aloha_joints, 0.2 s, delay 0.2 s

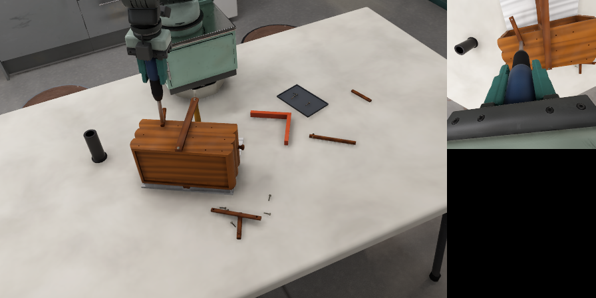R joints 12 14 -14 117 0 50 8, 350 -200 317, -4 -5 -100, 55 83 -6, 34. Camera 1240 -337 920, -67 22 -70, 39 92 -8
[0.205, 0.252, -0.245, 2.048, -0.004, 0.865, 0.142, 0.36]

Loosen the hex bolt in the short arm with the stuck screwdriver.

[0.184, 0.255, -0.250, 2.080, -0.038, 0.814, 0.180, 0.00]
